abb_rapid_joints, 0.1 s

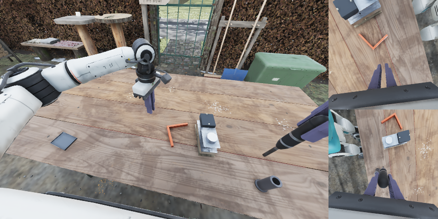R joints 118 72 -93 115 -71 107 -25, 365 -336 335, 1 1 -100, 95 -32 0, 33. L joints 84 30 -79 90 -95 98 -46, 496 132 198, 1 0 -100, -96 27 -1, 14. Torso joints 377. Base. Head 9 47. Camera 149 12 585, 67 11 -73, 16 -99 0
T_ROB_R: MoveAbsJ [118.3,71.7,-92.8,115.1,-71.1,107.2,-25.0], vmax, fine, tool0;
T_ROB_R: g_MoveTo 32.7;
T_ROB_L: MoveAbsJ [83.8,29.8,-78.7,90.3,-95.5,98.1,-46.1], vmax, fine, tool0;
T_ROB_L: g_MoveTo 13.6;
Set_torso [376.9];
Set_base [0.0,0.0,0.0];
Set_head [9.0,47.1];

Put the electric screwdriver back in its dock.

T_ROB_R: MoveAbsJ [119.0,80.6,-92.4,120.5,-71.9,109.7,-16.0], vmax, fine, tool0;
T_ROB_R: g_MoveTo 0.0;
T_ROB_L: MoveAbsJ [83.8,29.8,-78.7,90.4,-95.5,98.0,-46.0], vmax, fine, tool0;
Set_base [0.0,-0.1,0.0];
Set_head [8.9,47.1];
